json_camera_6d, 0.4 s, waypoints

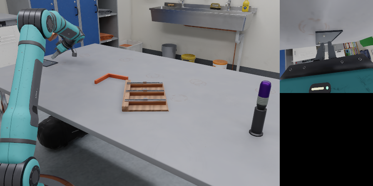R -555 -236 1707, -74 54 40, -19 40 -90, 12. Base. Camera 526, -1 -91 -41
{"arm": {"position": [-0.555, -0.236, 1.707], "rotation": [0.643, 0.742, 0.190, -0.193, 0.397, -0.897], "gripper": 0.012}, "base": [0.000, 0.000, 0.000]}

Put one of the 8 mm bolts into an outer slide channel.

{"arm": {"position": [-0.557, -0.225, 1.712], "rotation": [0.641, 0.742, 0.199, -0.190, 0.404, -0.895], "gripper": 0.012}, "base": [0.000, 0.000, 0.000]}
